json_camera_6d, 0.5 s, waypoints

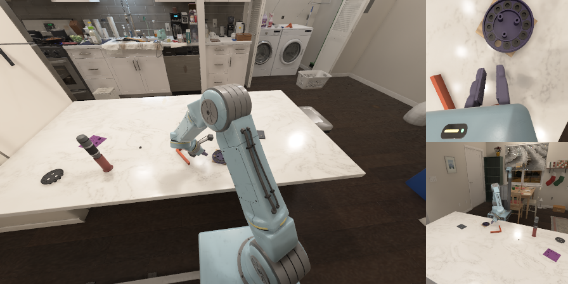R -41 61 763, 50 37 78, 51 60 -62, 20. Base. Camera 1396, 0 -71 -70
{"arm": {"position": [-0.041, 0.061, 0.763], "rotation": [0.694, -0.711, -0.111, 0.513, 0.597, -0.616], "gripper": 0.020}, "base": [0.000, 0.000, 0.000]}

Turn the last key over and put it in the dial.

{"arm": {"position": [-0.160, 0.042, 0.783], "rotation": [0.385, -0.922, -0.027, 0.850, 0.366, -0.379], "gripper": 0.020}, "base": [0.000, 0.000, 0.000]}
